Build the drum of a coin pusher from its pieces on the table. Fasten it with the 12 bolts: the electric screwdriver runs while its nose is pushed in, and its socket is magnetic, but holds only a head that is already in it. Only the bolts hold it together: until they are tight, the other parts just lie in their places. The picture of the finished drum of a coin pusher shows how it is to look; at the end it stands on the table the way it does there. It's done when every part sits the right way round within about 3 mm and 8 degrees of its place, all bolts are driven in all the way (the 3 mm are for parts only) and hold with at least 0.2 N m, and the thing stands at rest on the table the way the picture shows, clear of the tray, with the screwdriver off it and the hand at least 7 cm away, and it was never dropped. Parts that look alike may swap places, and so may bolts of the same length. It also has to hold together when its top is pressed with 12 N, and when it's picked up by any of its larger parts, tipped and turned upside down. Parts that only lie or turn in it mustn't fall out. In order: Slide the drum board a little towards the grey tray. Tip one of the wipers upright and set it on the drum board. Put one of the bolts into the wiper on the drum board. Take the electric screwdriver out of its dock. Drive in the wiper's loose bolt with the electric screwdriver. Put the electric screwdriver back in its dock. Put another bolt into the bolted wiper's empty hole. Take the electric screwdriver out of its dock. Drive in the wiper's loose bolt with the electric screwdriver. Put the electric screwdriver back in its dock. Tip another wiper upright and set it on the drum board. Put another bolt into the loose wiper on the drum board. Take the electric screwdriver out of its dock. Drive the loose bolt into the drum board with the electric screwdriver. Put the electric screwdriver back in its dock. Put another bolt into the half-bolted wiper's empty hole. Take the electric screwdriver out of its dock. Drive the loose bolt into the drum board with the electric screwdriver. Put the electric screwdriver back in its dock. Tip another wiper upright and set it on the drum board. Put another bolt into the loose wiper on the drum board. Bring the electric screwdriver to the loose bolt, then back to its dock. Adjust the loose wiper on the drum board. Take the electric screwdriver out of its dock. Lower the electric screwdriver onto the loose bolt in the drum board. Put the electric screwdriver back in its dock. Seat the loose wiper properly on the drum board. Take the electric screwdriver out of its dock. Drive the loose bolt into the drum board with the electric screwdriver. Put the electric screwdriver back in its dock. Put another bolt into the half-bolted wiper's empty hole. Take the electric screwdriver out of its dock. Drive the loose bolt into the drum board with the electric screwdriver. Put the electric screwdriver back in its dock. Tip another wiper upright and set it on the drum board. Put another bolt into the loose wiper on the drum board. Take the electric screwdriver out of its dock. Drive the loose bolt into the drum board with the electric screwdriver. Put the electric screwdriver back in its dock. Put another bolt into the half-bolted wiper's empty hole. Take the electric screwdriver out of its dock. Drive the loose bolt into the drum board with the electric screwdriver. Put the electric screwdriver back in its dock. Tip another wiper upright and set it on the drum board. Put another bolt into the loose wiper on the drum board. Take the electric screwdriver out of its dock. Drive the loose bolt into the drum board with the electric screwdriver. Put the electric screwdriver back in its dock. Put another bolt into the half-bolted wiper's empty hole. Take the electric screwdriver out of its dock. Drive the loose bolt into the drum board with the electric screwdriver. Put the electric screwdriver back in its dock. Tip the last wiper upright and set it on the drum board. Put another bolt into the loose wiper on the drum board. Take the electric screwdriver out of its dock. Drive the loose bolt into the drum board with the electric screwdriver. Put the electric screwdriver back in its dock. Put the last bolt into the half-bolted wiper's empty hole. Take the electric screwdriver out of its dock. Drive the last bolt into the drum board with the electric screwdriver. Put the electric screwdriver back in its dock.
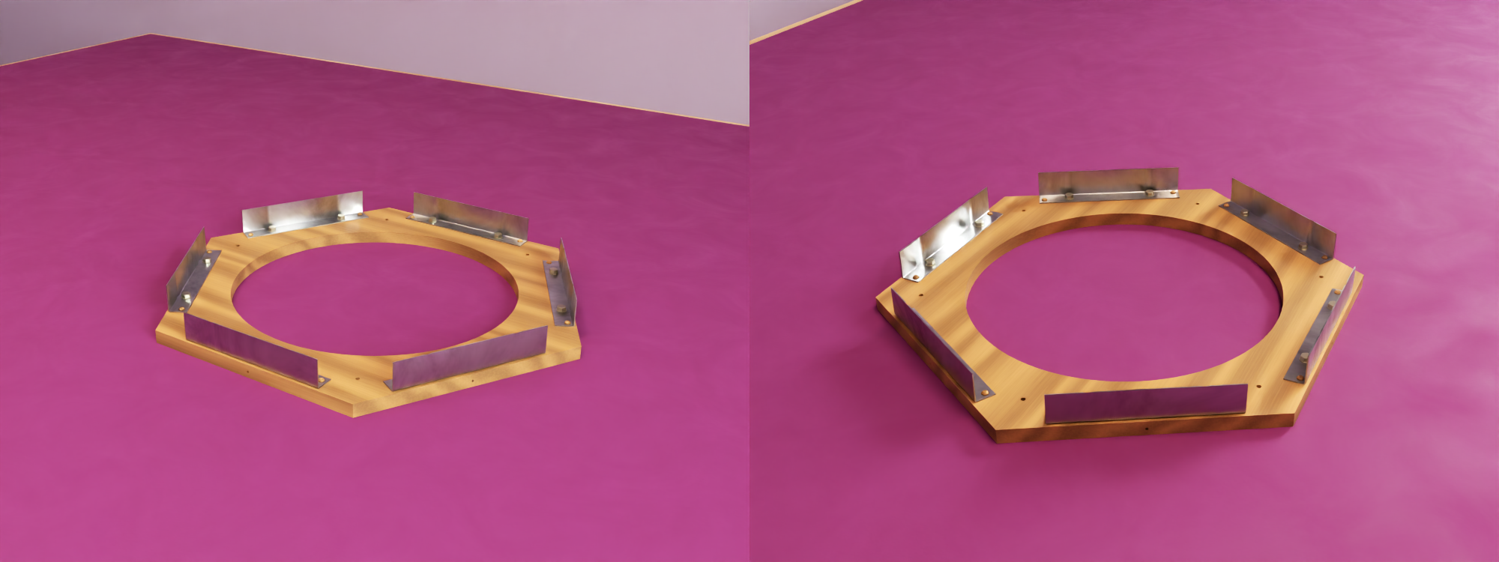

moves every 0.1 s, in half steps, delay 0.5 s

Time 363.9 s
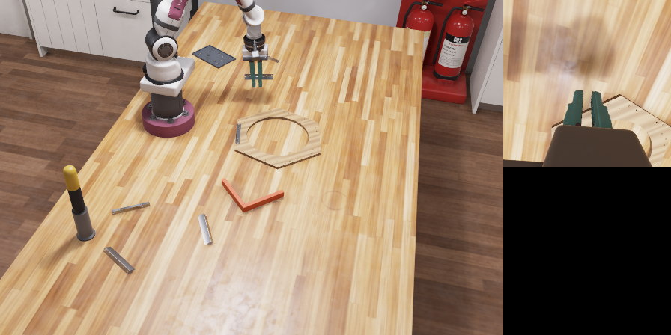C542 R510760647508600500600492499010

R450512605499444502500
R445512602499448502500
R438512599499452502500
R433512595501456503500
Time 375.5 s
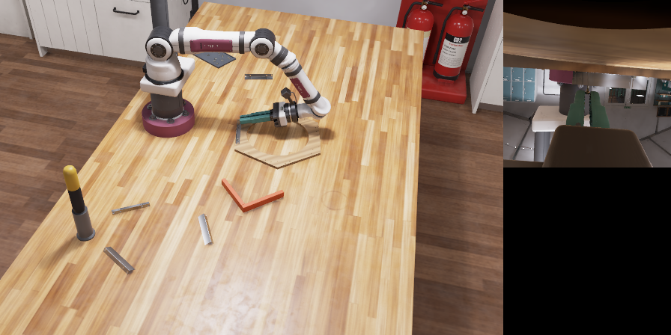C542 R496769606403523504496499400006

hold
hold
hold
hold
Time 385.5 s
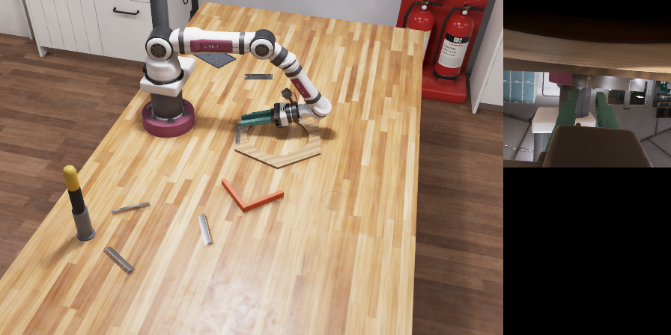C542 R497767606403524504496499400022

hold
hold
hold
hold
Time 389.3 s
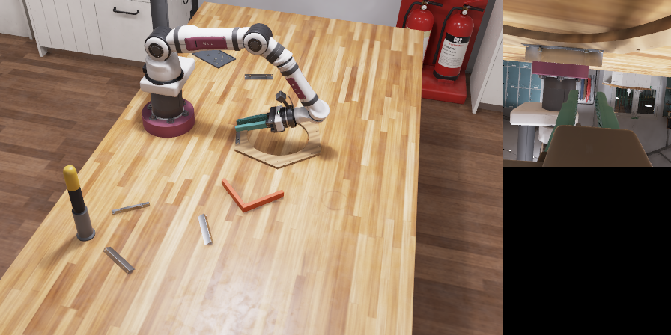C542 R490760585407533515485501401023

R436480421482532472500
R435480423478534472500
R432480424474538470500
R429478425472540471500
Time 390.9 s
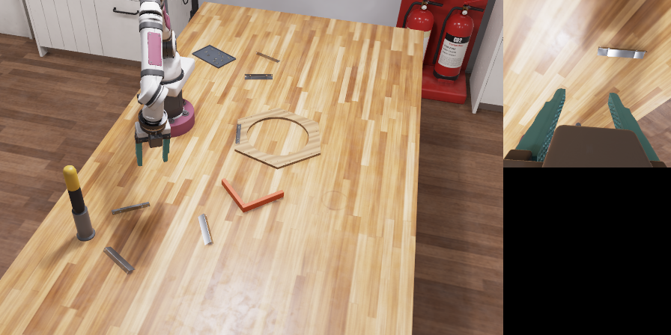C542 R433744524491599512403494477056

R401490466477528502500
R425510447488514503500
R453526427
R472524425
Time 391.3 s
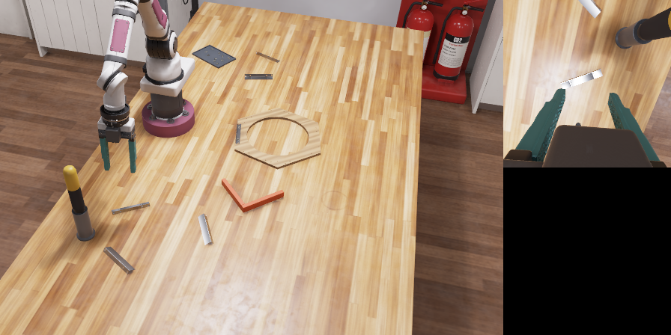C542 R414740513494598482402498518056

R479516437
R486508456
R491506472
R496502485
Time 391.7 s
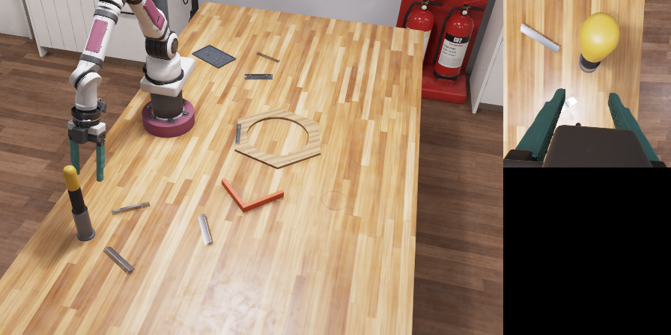C542 R399741505491596473405500531056

R500500491
R500500496
R499502497500500500460
R500500500500500500460
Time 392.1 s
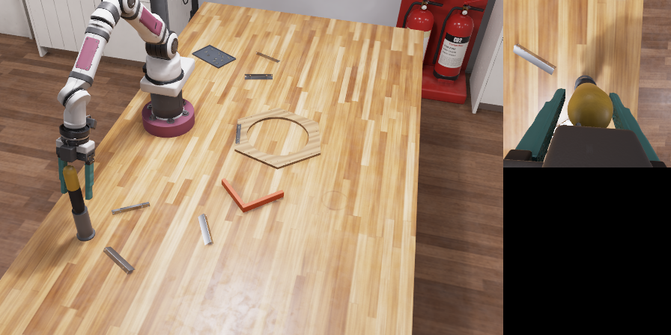C542 R395744493490596473405499531056

R500500500500500500460
R500500500500500500460
R500500500500500500460
hold
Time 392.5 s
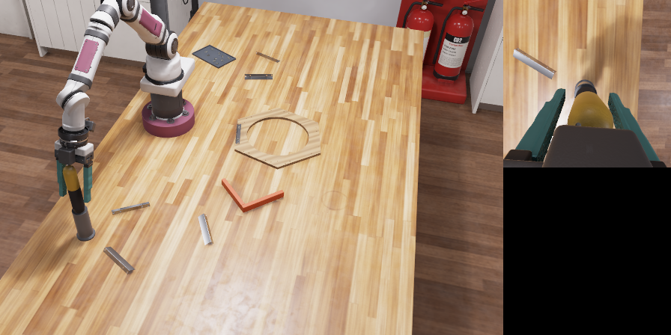C542 R394744492490596473405499531056

hold
hold
hold
hold
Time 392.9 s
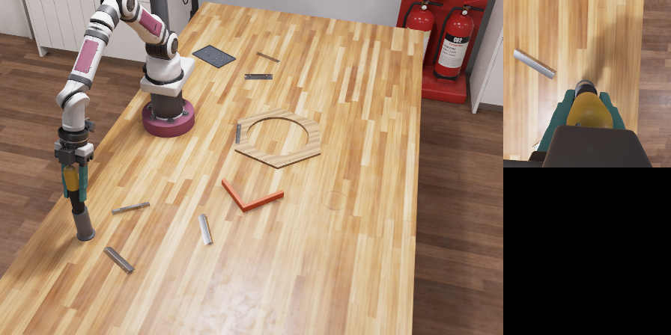C542 R395744492490596473405499531031

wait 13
R499486502
R500466500
R501440498
R501422498
R500422500
R501432498
R501446498
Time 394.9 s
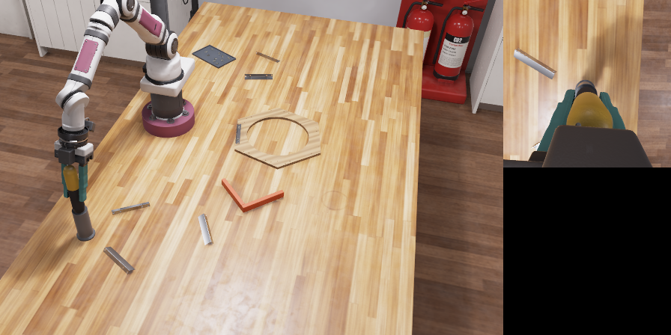C542 R394742492490596473405499531031

R503456499
R510472502
R523484507
R537496520500506496500
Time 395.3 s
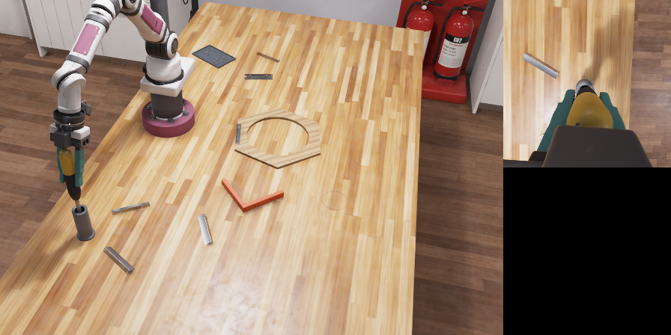C542 R394728492490596473405499531031

R549500532502512490500
R559504548507520486500
R567508565511526481500
R573512574514532480500
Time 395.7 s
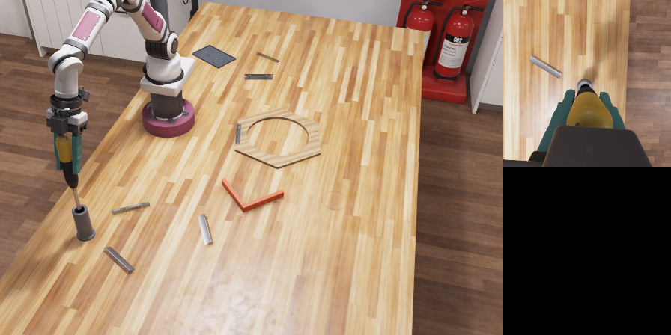C542 R396721492490596473405499531031

R575514580517534484500
R575514580519536487500
R575514580519536489500
R576512578517534492500
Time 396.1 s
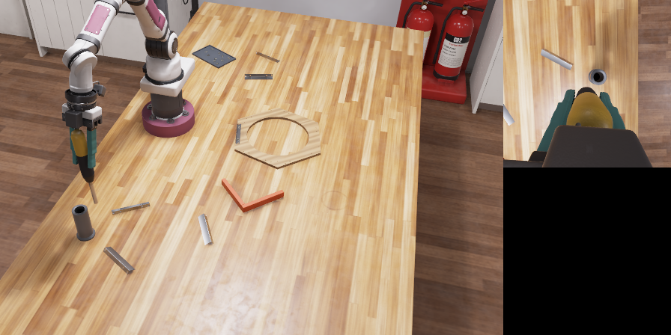C542 R406721500494597475409504541031

R576512578517532497500
R576510578515532501500
R576510578514532502500
R577508581514532504500
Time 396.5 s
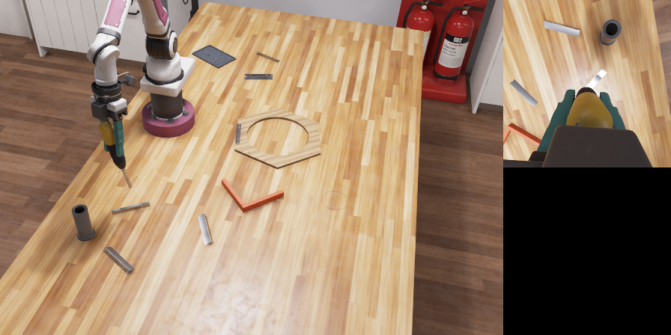C542 R422724516499599486422508562031

R577508581511530505500
R575506580507528508500
R573506583507528508500
R573506583506528510500
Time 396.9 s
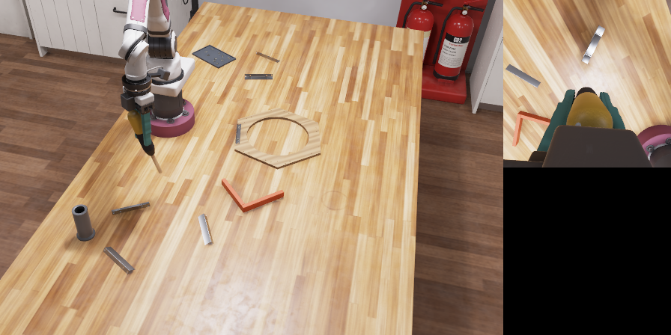C542 R437727532498600496439502579031

R573506583504528511500
R572506583501526512500
R569506583500526509500
R568506585498526510500
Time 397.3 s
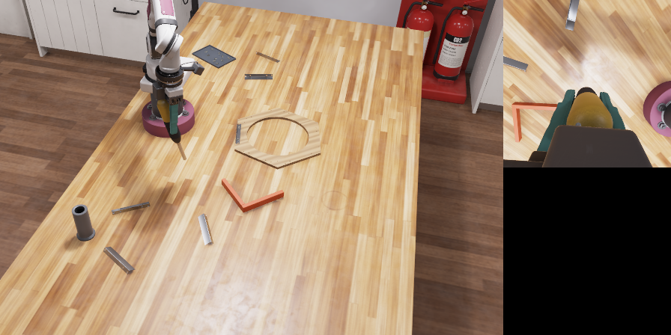C542 R453729548491600502457494590031

R567506587498524510500
R567506587495522511500
R565506588495522511500
R562510589494522508500
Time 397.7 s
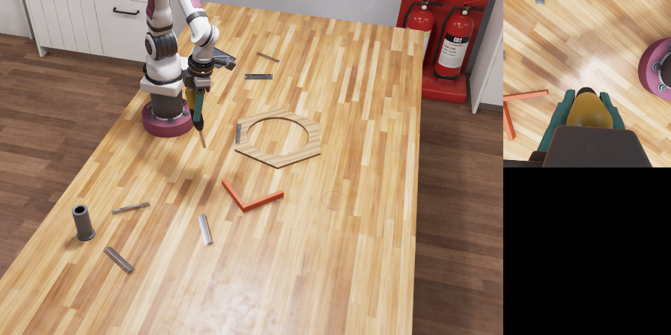C542 R468730565483599504475491596031

R560510588492520507500
R549510583496514505500
R537512575499508502500
R522516552
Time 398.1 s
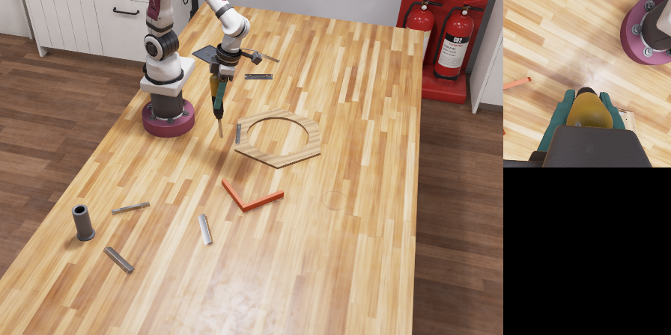C542 R480731580477597503490494599031

R511520527
R504516511
R501506503500502500500
hold
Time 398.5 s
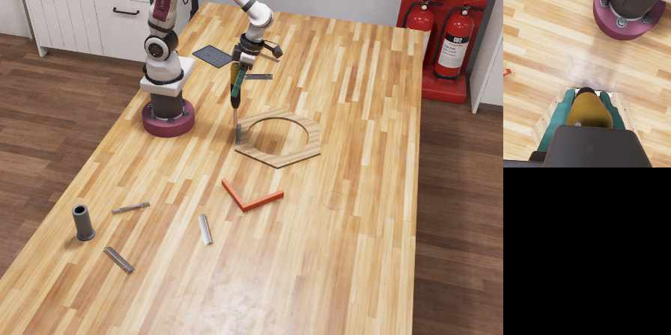C542 R493734599471596500503501600031

hold
hold
hold
hold
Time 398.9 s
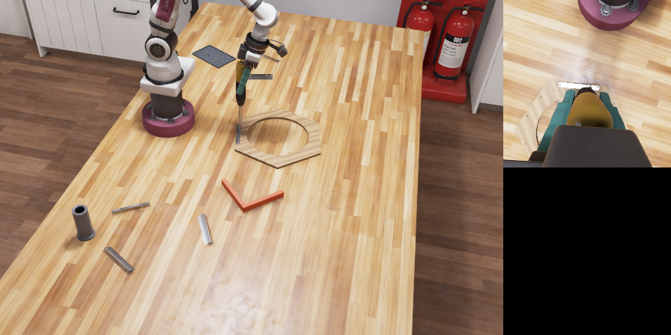C542 R495738605471596501504500600031

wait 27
R498506508
R495516515
R493522519
R496514514
hold
hold
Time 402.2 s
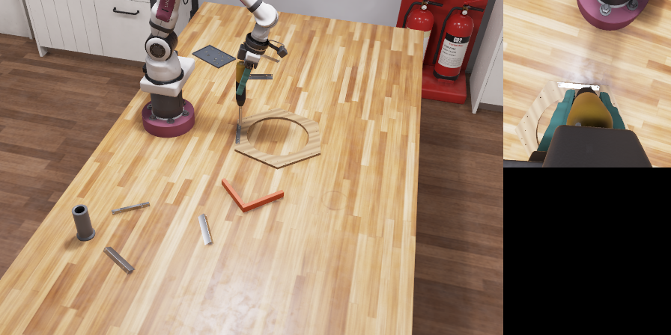C542 R495738605471596501505501600031

hold
hold
hold
hold
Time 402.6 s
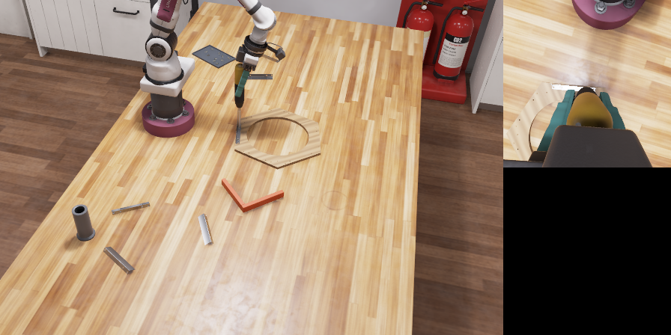C542 R494741608471596501504501600031

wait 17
R500502500
R500506500
R500506500
hold
hold
hold
hold
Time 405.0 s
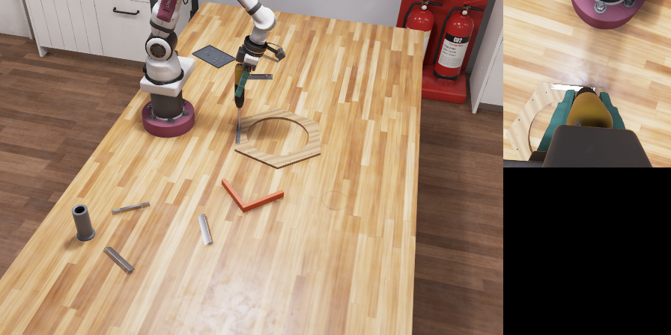C542 R494742608471596501504500600031

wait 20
R500502500
R500504500
R500506500
R500508500
R500508500
hold
hold
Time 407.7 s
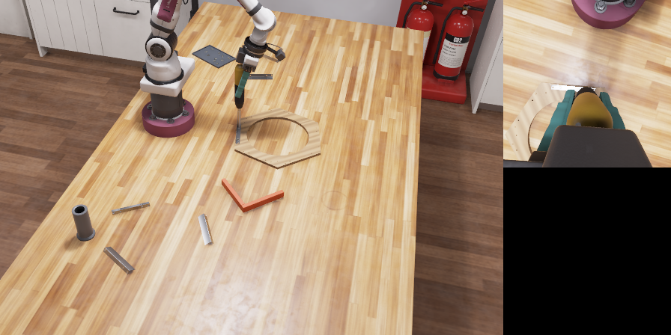C542 R494742608471596501504501600031

hold
R500506500
hold
hold
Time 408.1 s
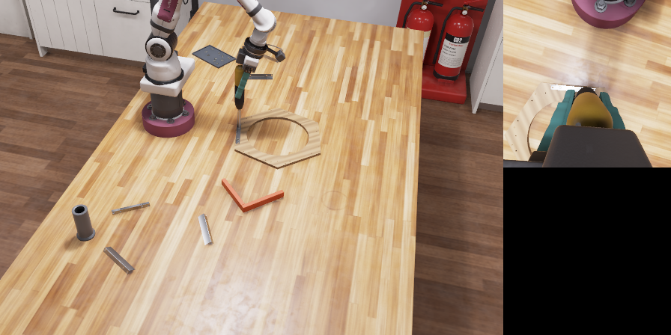C542 R494743608471596501505501600031

hold
hold
hold
R500506500
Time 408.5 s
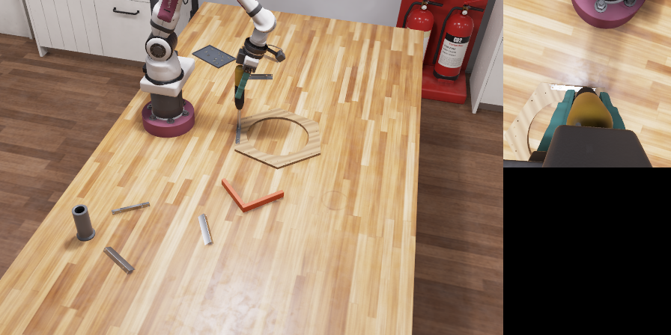C542 R494743608471596501505501600031

hold
hold
hold
hold
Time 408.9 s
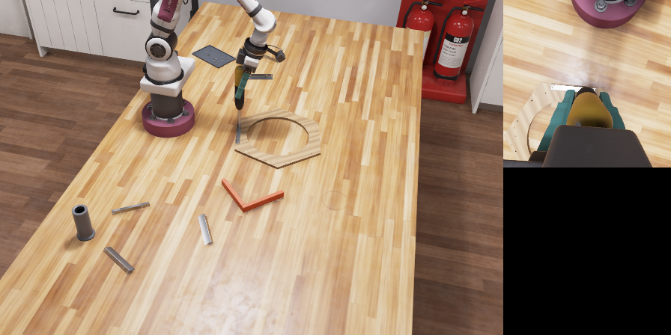C542 R494743608471596501504501600031

hold
hold
R500506500
hold
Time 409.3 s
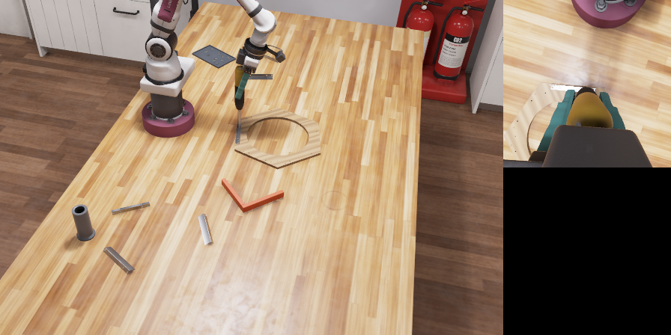C542 R494743608471596501504501600031

hold
hold
hold
hold
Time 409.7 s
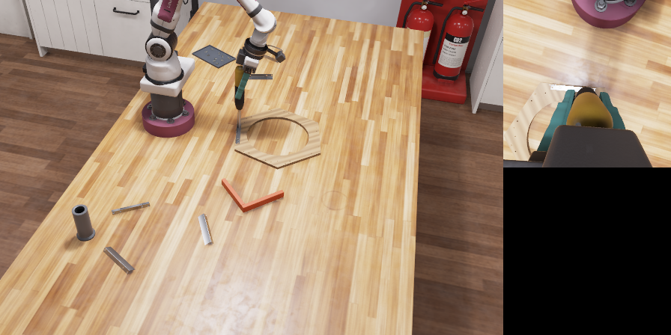C542 R494743608471596501504501600031

hold
hold
hold
R500506500
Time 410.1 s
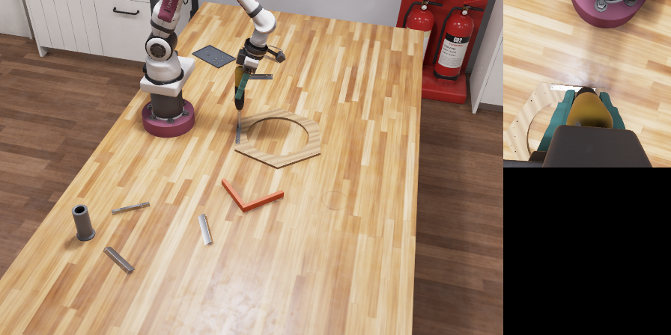C542 R494744608471596501504501600031

hold
hold
hold
hold
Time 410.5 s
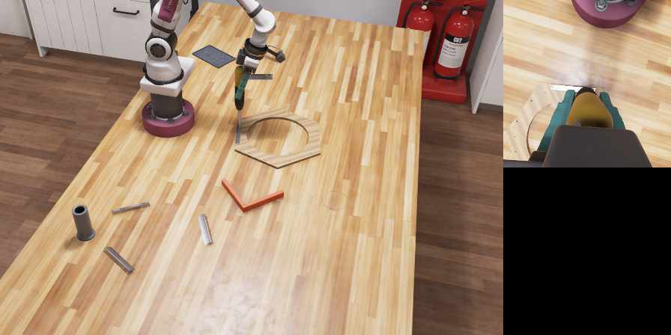C542 R494744608471596501504501600031

hold
hold
hold
hold
